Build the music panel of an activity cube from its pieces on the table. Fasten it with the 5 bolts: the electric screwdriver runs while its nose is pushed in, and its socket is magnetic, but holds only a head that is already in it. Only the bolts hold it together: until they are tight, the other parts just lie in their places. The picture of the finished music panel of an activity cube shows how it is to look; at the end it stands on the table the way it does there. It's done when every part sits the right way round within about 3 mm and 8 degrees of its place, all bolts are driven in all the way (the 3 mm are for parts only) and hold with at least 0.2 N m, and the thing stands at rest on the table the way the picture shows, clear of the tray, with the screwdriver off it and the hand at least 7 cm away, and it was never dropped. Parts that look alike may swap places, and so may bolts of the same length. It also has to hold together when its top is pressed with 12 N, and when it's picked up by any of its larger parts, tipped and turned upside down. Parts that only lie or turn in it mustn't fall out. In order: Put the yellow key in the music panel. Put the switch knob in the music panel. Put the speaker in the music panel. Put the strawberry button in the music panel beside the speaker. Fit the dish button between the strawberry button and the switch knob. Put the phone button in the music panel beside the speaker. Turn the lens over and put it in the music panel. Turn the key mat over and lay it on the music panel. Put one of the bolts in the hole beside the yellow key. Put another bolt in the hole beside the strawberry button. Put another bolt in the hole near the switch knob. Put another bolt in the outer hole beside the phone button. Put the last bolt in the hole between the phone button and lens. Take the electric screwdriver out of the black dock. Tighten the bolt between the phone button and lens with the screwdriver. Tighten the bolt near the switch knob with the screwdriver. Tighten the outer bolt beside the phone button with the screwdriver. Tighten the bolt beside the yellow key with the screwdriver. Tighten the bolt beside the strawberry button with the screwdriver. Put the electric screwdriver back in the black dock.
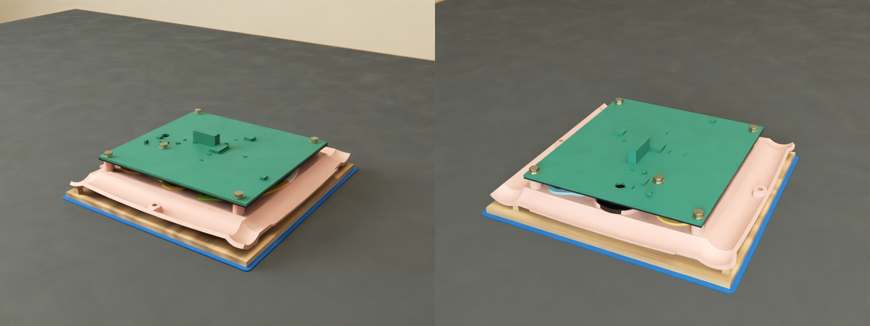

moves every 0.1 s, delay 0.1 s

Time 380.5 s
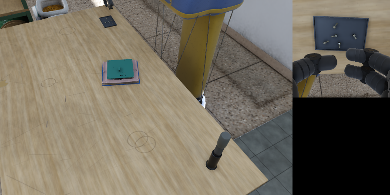C548 R432704653500600500461500592012t500482658i515516660m485517660e441582753

hold
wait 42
R501499500500502500500
R500499500500506500500
R500500500500511500500
R500500500500515500500
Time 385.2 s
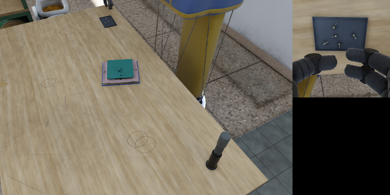C548 R432704653500600500465500594012t500482658i515516660m485517660e442582753

R500501500500519500500e508510506
R500501501500524500500
R499501502500528500500
R499502501500530501500
R499504502501532500500t500501500
